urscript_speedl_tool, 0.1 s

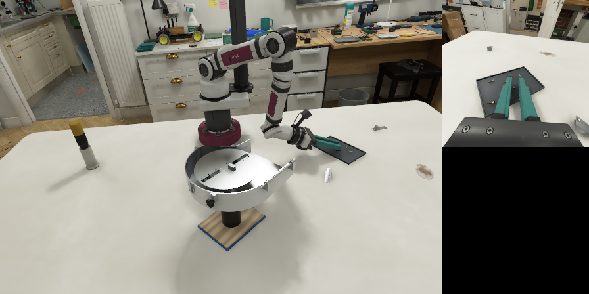R 347 583 828, 93 37 5, 5 0 -100, 14. Camera 613, -5 56 83, 100 9 0

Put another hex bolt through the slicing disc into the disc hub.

speedl(in_tool([-0.019, -0.002, 0.012, -0.15, 0.00, 0.06]), a=5)
rq_move(222)
